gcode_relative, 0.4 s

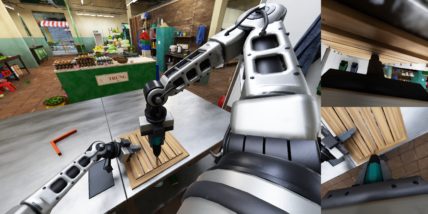R 304 -259 949, 1 -1 -100, -53 -85 0, 32. L 436 -252 799, -10 -80 -60, 99 -12 0, 0. Base. Head -47 33. Camera 100 -64 1293, 58 -61 -54, -73 -68 0

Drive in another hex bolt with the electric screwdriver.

T1 G91 G1 X0.1 Y0.1 Z-0.9 A0.0 B0.0 C0.0 S0.3
T2 G91 G1 X0.0 Y0.0 Z0.0 A0.0 B0.0 C0.0 S0.3
